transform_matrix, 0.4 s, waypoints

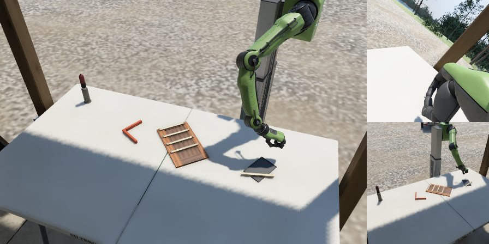R 168 -494 73, 20 6 -98, 90 38 21, 0, tips 18 39 106, 19 52 108, 7 44 68, -10 41 61. Base. Camera 345 -1687 1197, -40 65 -65, 85 52 -1
matrix: -0.387 0.899 0.203 0.168 0.922 0.382 0.065 -0.494 -0.019 0.212 -0.977 0.073; gripper: 0.000; thumb: 0.018 0.039 0.106; index: 0.019 0.052 0.108; middle: 0.007 0.044 0.068; ring: -0.010 0.041 0.061
base: 0.000 0.000 0.000

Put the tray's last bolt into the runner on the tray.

matrix: -0.397 0.894 0.210 0.168 0.918 0.391 0.070 -0.494 -0.020 0.221 -0.975 0.073; thumb: 0.017 0.041 0.105; index: 0.020 0.049 0.106; middle: 0.007 0.044 0.069
base: 0.000 0.000 -0.077
